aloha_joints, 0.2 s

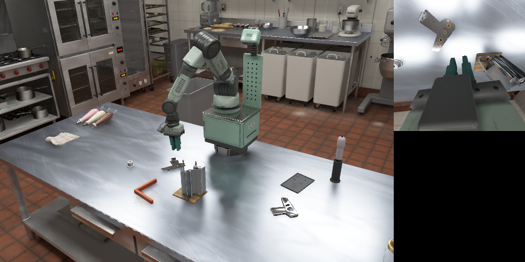R joints -16 39 -34 124 50 34 113, 381 -90 154, 0 9 -100, -18 98 8, 16. Camera 1507 891 947, -72 -54 -43, -59 81 -4
[-0.280, 0.678, -0.590, 2.170, 0.880, 0.588, 1.965, 0.17]

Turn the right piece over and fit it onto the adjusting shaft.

[-0.185, 0.700, -0.575, 2.214, 0.970, 0.550, 1.942, 0.17]
